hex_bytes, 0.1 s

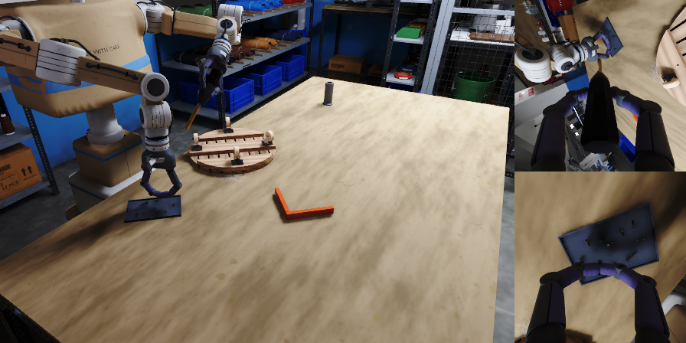R -268 578 828, -4 99 -13, -98 -1 19, 0, tips 0 -7 130, 0 5 130. L -149 343 1048, -21 55 -81, 36 81 46, 26, tips 0 21 145, 0 -22 145. Base. Camera 606, 0 51 86, 100 0 0

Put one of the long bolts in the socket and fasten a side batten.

8088087EE7B37E69B0FFF800800800800800800800800800800800800E9F800800800800800800800800800
